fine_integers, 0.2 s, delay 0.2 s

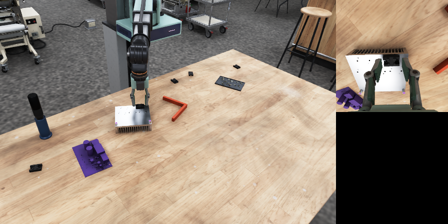R 567 -399 67, 0 -1 -100, 51 86 -1, 44. Base. Camera 1335 -912 723, -59 53 -61, 64 77 4
56708,-39938,6749,8286,30261,-152,4438,0,0,0

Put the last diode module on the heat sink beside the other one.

56297,-32273,9232,10097,29704,-169,5563,0,1,0
